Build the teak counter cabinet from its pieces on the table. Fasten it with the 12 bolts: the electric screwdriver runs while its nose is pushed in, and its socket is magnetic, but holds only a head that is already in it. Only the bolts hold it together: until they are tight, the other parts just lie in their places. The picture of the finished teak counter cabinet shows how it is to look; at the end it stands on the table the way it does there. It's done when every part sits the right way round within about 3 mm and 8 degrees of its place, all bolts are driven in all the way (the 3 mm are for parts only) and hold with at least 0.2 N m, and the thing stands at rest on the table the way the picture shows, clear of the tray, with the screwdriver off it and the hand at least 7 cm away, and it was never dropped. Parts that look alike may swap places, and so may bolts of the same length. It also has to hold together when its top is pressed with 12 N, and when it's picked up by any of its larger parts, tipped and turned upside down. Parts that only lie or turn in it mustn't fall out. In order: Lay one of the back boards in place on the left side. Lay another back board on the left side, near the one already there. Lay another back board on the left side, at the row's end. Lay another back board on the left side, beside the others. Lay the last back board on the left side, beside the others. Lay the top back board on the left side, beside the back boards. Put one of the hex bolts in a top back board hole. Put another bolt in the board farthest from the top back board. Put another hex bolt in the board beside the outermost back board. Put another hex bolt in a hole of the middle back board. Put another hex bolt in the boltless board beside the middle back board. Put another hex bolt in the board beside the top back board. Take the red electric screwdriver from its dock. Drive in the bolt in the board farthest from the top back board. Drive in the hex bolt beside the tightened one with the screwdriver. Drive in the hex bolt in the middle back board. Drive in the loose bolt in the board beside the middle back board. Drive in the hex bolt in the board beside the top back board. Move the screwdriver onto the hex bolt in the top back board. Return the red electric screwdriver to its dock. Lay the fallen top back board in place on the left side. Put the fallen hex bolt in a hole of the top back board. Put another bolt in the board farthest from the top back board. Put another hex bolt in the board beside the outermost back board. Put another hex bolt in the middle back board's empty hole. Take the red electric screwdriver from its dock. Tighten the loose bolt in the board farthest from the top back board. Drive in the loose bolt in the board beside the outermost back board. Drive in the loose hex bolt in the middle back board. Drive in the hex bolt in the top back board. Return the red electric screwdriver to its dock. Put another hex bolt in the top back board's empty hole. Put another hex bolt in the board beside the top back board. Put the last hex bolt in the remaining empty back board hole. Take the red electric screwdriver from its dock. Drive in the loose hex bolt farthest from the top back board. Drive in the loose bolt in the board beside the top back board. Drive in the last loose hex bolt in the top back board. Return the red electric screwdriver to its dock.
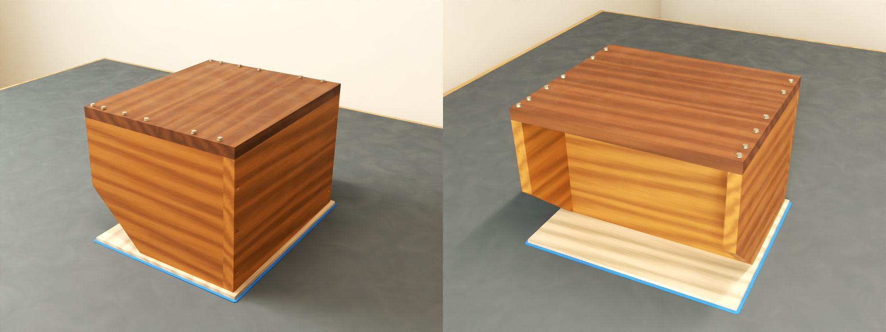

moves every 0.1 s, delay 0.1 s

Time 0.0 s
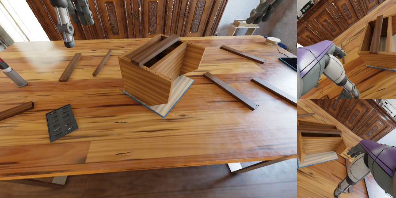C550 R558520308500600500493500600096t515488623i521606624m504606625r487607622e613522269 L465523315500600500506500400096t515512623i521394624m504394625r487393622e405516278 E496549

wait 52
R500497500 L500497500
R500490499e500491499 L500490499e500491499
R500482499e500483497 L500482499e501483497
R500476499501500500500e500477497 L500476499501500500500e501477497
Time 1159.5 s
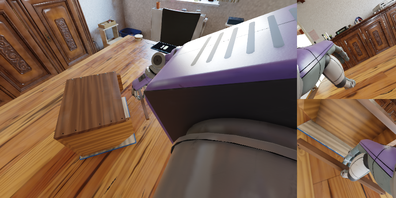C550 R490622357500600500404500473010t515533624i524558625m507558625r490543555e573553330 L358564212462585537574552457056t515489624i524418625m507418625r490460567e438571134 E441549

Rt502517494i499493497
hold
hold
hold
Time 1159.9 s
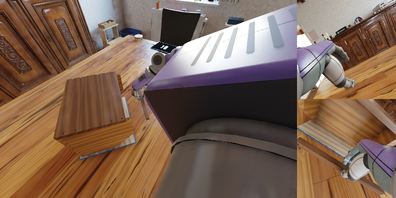C550 R490622357500600500404500473010t515533624i524558625m507558625r490543555e573553330 L358564212462585537574552457056t515489624i524418625m507418625r490460567e438571134 E441549

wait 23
Rt502517494
hold
hold
hold
hold
hold
hold
hold
hold
hold
Ri498492497
hold
hold
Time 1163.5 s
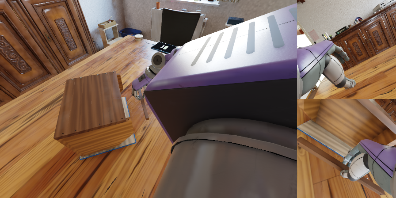C550 R490622357500600500404500473010t516533624i524558625m507558625r490543555e573553330 L358564212462585537574552457056t515489624i524418625m507418625r490460567e438571134 E441549

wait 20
R498496501
R496489503499500498500
R494477507499500496500
R491466510499500494500t502516494
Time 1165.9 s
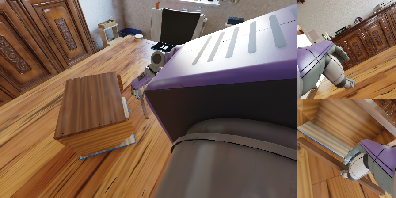C550 R489620357501600500404501473010t516533624i524558625m507558625r490543555e572551331 L358564212462585537574552457056t515489624i524418625m507418625r490460567e438571134 E441549

R488458512499500494500e483462518
R488458512499501494500
R486458511500502495500
R484457510500504497500
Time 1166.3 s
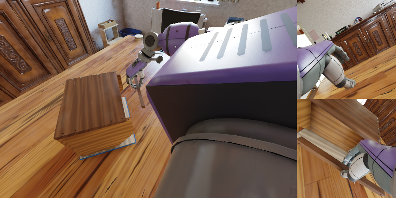C550 R485603362510600498404509473010t516533624i524558625m507558625r490543555e565536338 L358564212462585537574552457056t515489624i524418625m507418625r490460567e438571134 E441549

R483459508500506500500
R482461507501508503500
R479462506502511506500
R476462504502514509500
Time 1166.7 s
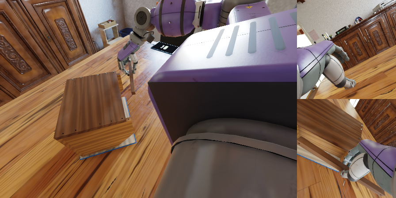C550 R478585366510599498402510482010t516533624i524558625m507558625r490543555e560523340 L358564212462585537574552457056t515489624i524418625m507418625r490460567e438571134 E441549

R475468502501515512500
R476475500501516515500
R477481498501516517500
R478486496502516517500
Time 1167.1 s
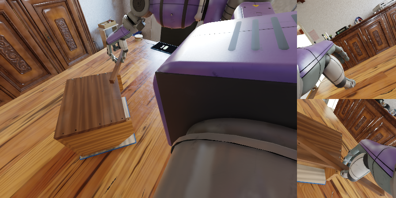C550 R466570367493600500400493505010t516533624i524558625m507558625r490543555e562524339 L358564212462585537574552457056t515489624i524418625m507418625r490460567e438571134 E441549

R478490495502516517500
R479493494501516518500t501516495e505531495
R481496493500516518500
R481497492500516518500
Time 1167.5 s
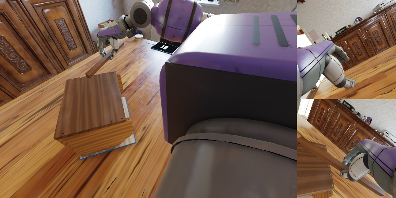C550 R456566365468594507410467528010t516533624i524558625m507558625r490543555e565538338 L358564212462585537574552457056t515489624i524418625m507418625r490460567e438572134 E441549

R485498493501513515500e498523497
R490498496501508510500
R495499498500504505500
R498499500
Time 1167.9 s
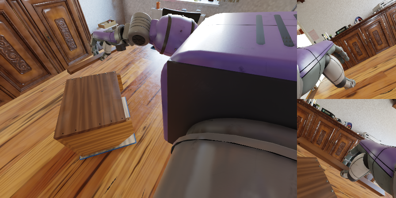C550 R449564362451586515425449543010t516533624i523558625m507557625r490543555e565547336 L358564212462585537574552457056t515489624i524418625m507418625r490460567e438571134 E441549

hold
hold
hold
R500500500
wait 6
Ri499493498
hold
